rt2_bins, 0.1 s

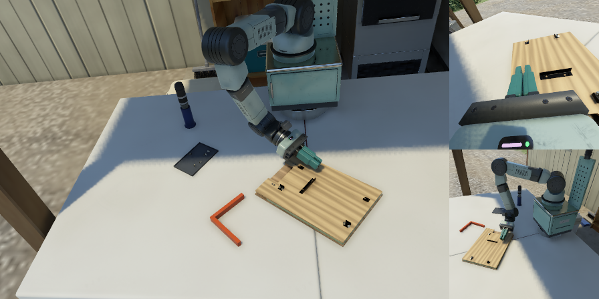R 387 20 820, 58 75 -33, 79 -61 0, 6. Camera 1205 -51 1654, -72 -19 -67, -10 98 -16

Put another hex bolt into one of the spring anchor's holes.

0 134 125 127 127 128 127 241
